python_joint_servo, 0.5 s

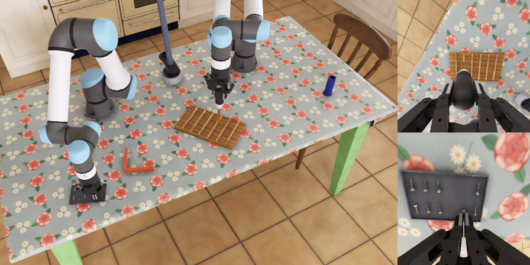R joints -31 22 113 135 90 -15, 586 -583 797, 0 0 -100, 27 96 0, 2. L joints 28 12 84 97 90 -23, 510 27 1054, 1 0 -100, -79 -62 -1, 36. Camera 1603 -565 2151, -62 28 -73, 42 91 -1
right.servo_j([-0.545, 0.383, 1.979, 2.356, 1.570, -0.269])
right.gripper.move(0.002)
left.servo_j([0.495, 0.217, 1.468, 1.692, 1.577, -0.409])
left.gripper.move(0.036)

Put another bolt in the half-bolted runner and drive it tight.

right.servo_j([-0.436, 0.258, 1.865, 2.000, 1.594, -0.151])
right.gripper.move(0.000)
left.servo_j([0.495, 0.216, 1.466, 1.690, 1.577, -0.409])
left.gripper.move(0.026)
